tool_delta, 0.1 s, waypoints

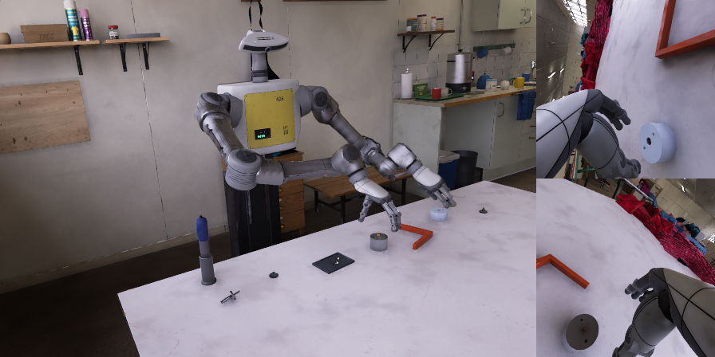R 323 552 1241, 0 100 -1, 74 -1 -67, 104, tips 9 -10 133, 25 112 135, 6 113 135, -11 113 131. L 623 592 1493, 55 81 18, -33 2 94, 58, tips 13 -14 134, 26 -88 136, 6 -88 135, -11 -43 71. Base. Camera 1427, -2 29 96, 100 7 0

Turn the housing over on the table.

R499500500t500500500i500500500m500500500r500500500 L506503503492485490516t498510500i500491500m500491500r500500500 B500500500
